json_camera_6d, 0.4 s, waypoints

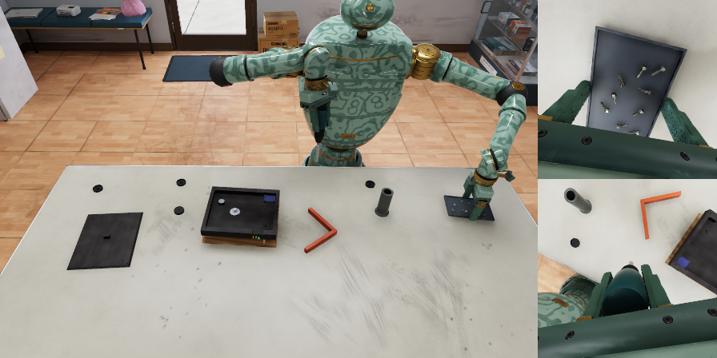R 162 -168 1185, 16 84 51, -77 43 -46, 37. L 695 94 1323, 0 74 68, -16 67 -73, 96. Base. Camera 991, 0 -74 -68
{"right": {"position": [0.162, -0.168, 1.185], "rotation": [0.614, 0.321, -0.721, -0.772, 0.434, -0.464], "gripper": 0.037}, "left": {"position": [0.695, 0.094, 1.323], "rotation": [0.987, 0.106, -0.118, -0.159, 0.668, -0.727], "gripper": 0.096}, "base": [0.000, 0.000, 0.000]}

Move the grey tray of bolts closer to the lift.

{"right": {"position": [0.163, -0.186, 1.172], "rotation": [0.614, 0.319, -0.722, -0.772, 0.431, -0.467], "gripper": 0.000}, "left": {"position": [0.675, 0.057, 1.292], "rotation": [0.988, 0.105, -0.116, -0.156, 0.667, -0.729], "gripper": 0.086}, "base": [0.000, 0.000, 0.000]}
